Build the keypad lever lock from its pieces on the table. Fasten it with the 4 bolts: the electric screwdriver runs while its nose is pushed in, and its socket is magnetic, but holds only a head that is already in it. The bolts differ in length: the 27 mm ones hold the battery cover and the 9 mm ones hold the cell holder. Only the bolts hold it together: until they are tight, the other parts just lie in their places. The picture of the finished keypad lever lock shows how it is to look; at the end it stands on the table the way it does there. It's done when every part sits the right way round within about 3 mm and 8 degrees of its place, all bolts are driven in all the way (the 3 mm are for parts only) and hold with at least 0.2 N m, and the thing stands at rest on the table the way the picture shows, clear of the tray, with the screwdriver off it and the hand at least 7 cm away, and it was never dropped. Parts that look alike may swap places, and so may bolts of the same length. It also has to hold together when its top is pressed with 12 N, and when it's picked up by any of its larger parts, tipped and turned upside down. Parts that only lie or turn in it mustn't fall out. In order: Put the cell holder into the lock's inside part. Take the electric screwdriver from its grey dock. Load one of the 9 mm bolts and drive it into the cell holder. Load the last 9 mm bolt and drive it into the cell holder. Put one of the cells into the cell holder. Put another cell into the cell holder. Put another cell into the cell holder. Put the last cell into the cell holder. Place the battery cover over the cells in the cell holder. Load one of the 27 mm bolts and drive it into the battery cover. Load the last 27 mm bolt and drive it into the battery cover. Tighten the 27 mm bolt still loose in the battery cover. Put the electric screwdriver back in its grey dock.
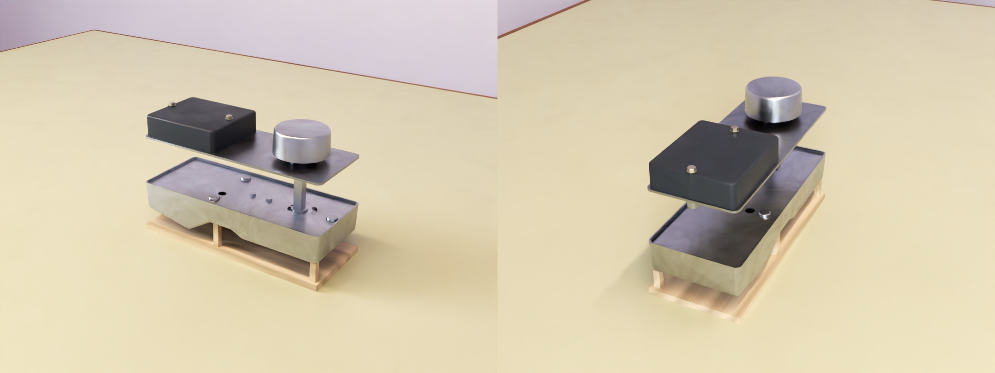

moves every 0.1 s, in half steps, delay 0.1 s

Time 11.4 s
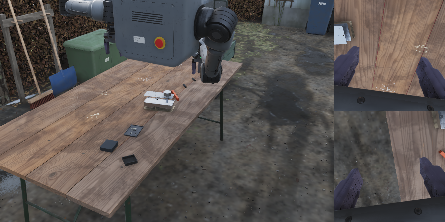C528 R553675687500600500411500546094e551635598 L419653715500600500411500546094e376570659

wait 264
R502502498 L502500500
R509506489502504500500 L514504497506498497500
R520514478502506498500 L530508493515498493500
R535524461504510496500 L543512490523496488500
R544532448506514496500 L555514489527496486500
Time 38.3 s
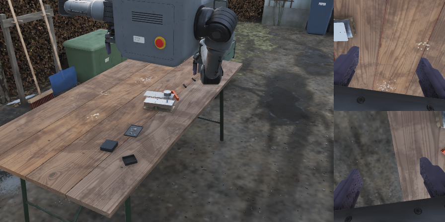C528 R555677685500600501412500548094e552637595 L422654714503600506411500545094e374570657

R551538437506518496500 L565520486529494485500
R557540435508518495497 L569528484529494485500
R558540433508518495500 L571538480523494488500
R560540431506518496496 L572546478517494490500
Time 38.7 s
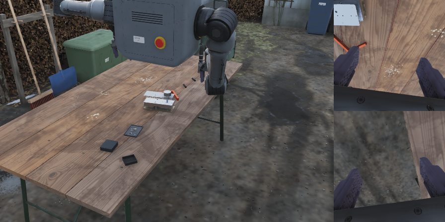C528 R568686671505600506420500560094e558647576 L438659711513595529409500541094e371570652

R560540433506520496506 L572552476511494493500
R560542433506520496500 L570554472506494497500
R560542431504518496500 L564556470500494500500
R562538430502518496500 L560558471496494500500
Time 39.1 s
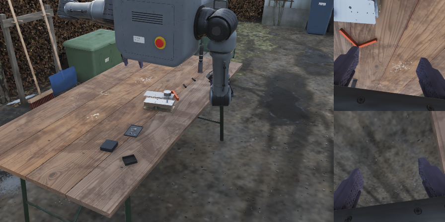C528 R579694657508599509428499570090e560650563 L451669706514592536407500537094e376575658

R562536430502518498500 L556564469490496503500e561540551
R562538430502518498497e492504449 L553568467484496505500
R562536430500520500500 L552566469483496508500e572544544
R562534432500520502500 L548564470482496506500
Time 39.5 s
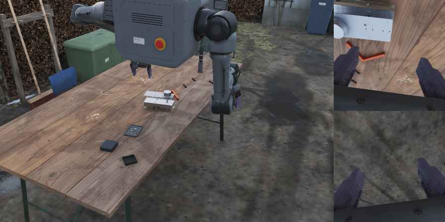C528 R593702642511599510439499579087e559652551 L464683699511595530406501533094e389584669

R560538429498518502500 L542558470484496505500
R560536429498518502500 L532542475488496505500
R558538433498520504500 L523530484492498503500
R556540433496520504503 L513520491
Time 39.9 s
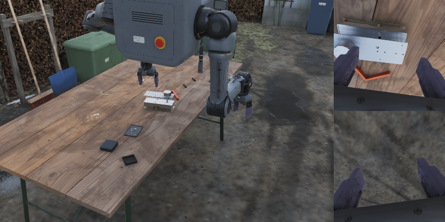C528 R607710627511599507451499587087e554652545 L473696693506598519405500530094e402593675

R556540433496518504500 L506510496498500500500
R561538435498518504500
R563540434498518504500e509500507
R560540431496520504503
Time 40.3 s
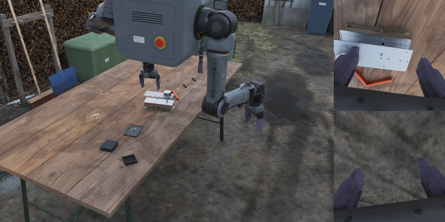C528 R620719612507600504464498593087e551652547 L475698692506598517405500530094e405595675

R562536428496520504495
R559534435499518506494
R553528443499516506500
R546522452499514506504
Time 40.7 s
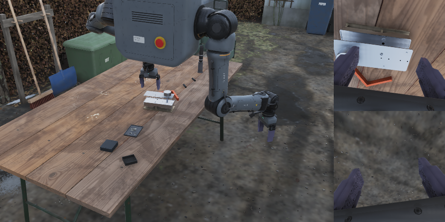C528 R633728597503600502478499598090e556652550 L475698692506598517405500530094e405595675

R533514465498510504500
R518508478498506502500
R507502489
hold
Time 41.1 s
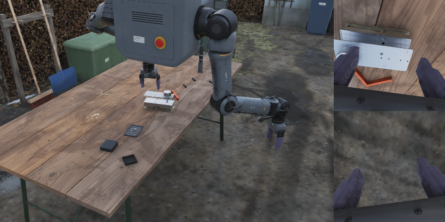C528 R641731589500600501486499599084e561651552 L475698692506598517405501530094e405595675

R500500500
hold
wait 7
B499504496
B498509490
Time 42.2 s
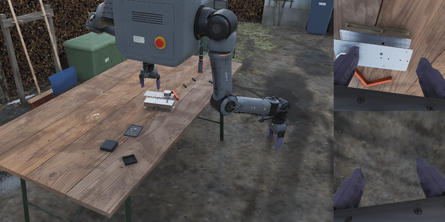C528 R641731589500600500486500599084e561651552 L475698692506598517405501530094e404595676

B497516483
B497522476
B496529470
B495534464
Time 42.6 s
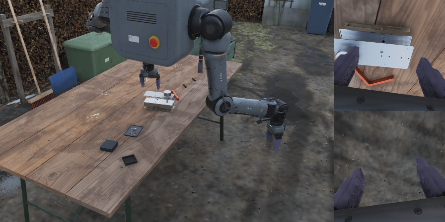C528 R634731582500600500492500600084e551651550 L475698695507598516407500536094e404595685

B494539458
B493545452
B493550447
B493554443
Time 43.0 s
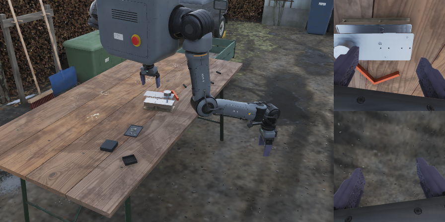C528 R618731569500600500505500600084e530651548 L475698703509598515412501548094e403595703

B492558439
B492561435
B492564431
L500498502 B492567428
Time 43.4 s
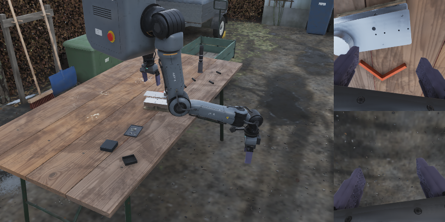C528 R596731556500600500522500598084e508651550 L477698712511598513421500562094e405595721

B492569426
B492571425
B492572424
B492572423
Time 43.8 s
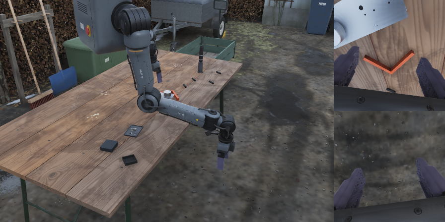C528 R558731545500600500546500589084e468651562 L483698725514598510440501580094e417595755

B492571423
B492571424
B491570426
B491568428
